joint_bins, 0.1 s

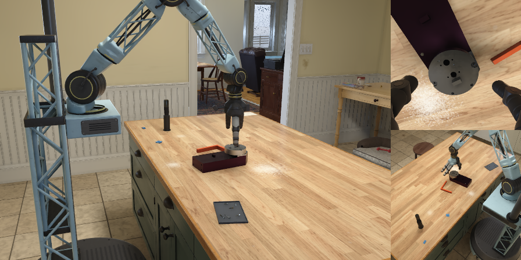R joints 20 38 18 108 -19 34 -57, 700 -63 888, 3 0 -100, 39 92 2, 118, tips 0 -73 176, 30 125 157, 0 69 178, -30 124 157. Torso joints 506. Camera -14 -1526 1362, 32 91 -26, 94 -33 0

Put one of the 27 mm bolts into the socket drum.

128 128 128 128 128 128 128 198 128 128 128 128 128 128 128 128 128 128 128 128 128
